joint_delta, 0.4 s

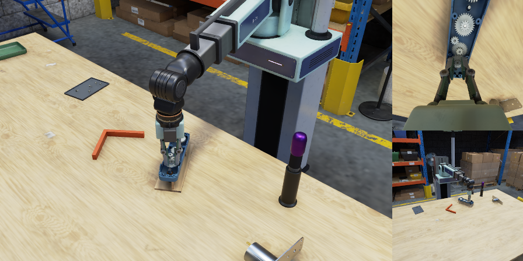R joints -13 83 61 62 0 -83 -34, 614 127 67, 0 0 -100, -73 69 0, 15. Torso joints 640. Base. Camera 1170 742 753, -59 -56 -58, -69 73 0

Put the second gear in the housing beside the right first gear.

R499497497497496517502495
